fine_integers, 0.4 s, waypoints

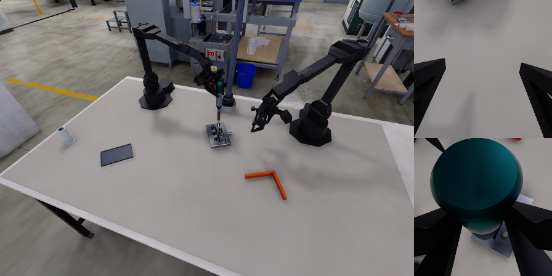R 186 2 217, 35 62 -70, 87 -50 0, 31. L 238 192 113, 1 -32 -95, -100 0 -1, 66. Camera 967 231 738, -66 -25 -71, -34 94 -2
18616,163,21693,-22419,-12973,-9348,3092,23808,19235,11337,20537,-20481,3405,6600

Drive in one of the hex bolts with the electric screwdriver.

18596,189,21501,-22425,-12998,-9335,2620,23807,19234,11335,20541,-20476,3402,6600
